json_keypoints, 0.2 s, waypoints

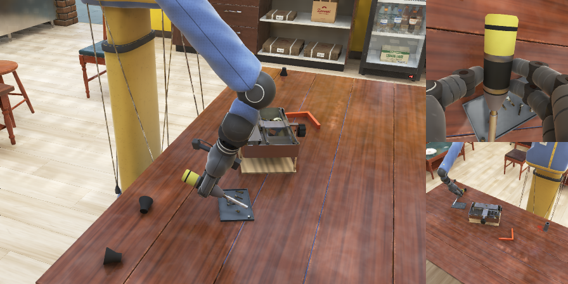R 526 -739 86, -39 24 -89, 2 97 25, 31, tips 0 -27 176, 15 26 178, -15 26 178. Base. Camera 870 -1639 757, -30 82 -48, 94 35 1
{"arm": {"points": [571.9, -767.7, 193.0, 525.0, -763.5, 79.7, 526.2, -714.3, 92.5], "thumb": [0.0, -27.1, 176.5], "index": [15.2, 26.5, 177.9], "middle": [-15.2, 26.1, 177.9]}, "base": [0.0, 0.0, 0.000]}

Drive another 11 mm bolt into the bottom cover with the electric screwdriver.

{"arm": {"points": [572.8, -767.3, 194.9, 526.0, -756.5, 83.4, 526.9, -720.8, 92.6], "thumb": [0.0, -5.8, 168.3], "index": [15.2, 8.8, 172.0], "middle": [-15.2, 9.9, 171.8]}, "base": [0.0, 0.3, 0.000]}
